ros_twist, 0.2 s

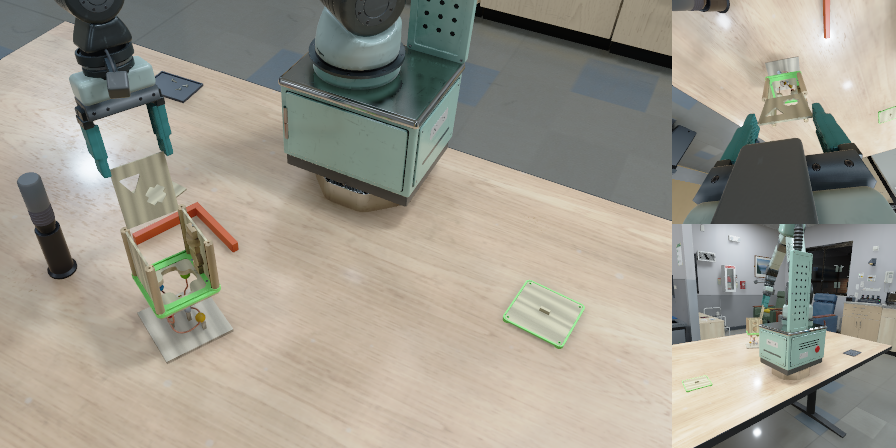R 421 -151 290, 11 18 -98, -89 45 -1, 77. Camera 950 440 893, -63 -34 -70, -48 88 1

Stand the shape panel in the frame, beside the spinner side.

twist: {linear: {x: 0.004, y: 0.005, z: 0.002}, angular: {x: -0.10, y: 0.04, z: 0.05}}
gripper: {position: 0.067}
